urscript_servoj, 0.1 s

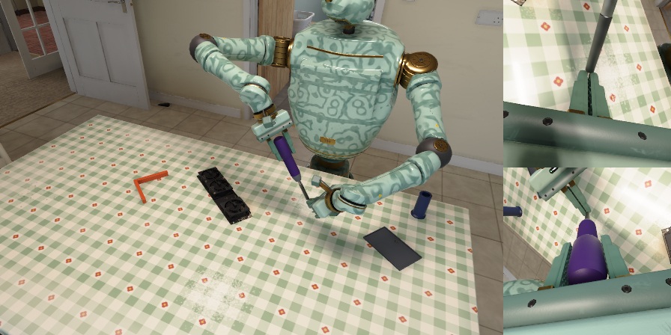R joints 113 40 -107 109 129 -61 36, 464 -65 250, 0 50 -87, 66 -65 -38, 37. L joints 70 23 -77 67 144 -95 133, 469 36 92, -45 -61 -65, -88 41 23, 2. Torso joints 306. Base. Camera 1306 205 821, -74 -34 -58, -42 91 1
servoj([1.9648, 0.6897, -1.8656, 1.9006, 2.2449, -1.0661, 0.6285]) # right
rq_move(169) # right
servoj([1.2135, 0.3985, -1.3404, 1.1630, 2.5111, -1.6496, 2.3169]) # left
rq_move(251) # left
set_torso([0.306])
set_base([0.000, 0.000, 0.0000])

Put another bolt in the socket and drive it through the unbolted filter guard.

servoj([1.9630, 0.6928, -1.8619, 1.8994, 2.2530, -1.0690, 0.6218]) # right
rq_move(192) # right
servoj([1.2119, 0.4035, -1.3408, 1.1754, 2.5063, -1.6428, 2.3211]) # left
rq_move(255) # left
set_base([0.000, 0.000, 0.0001])
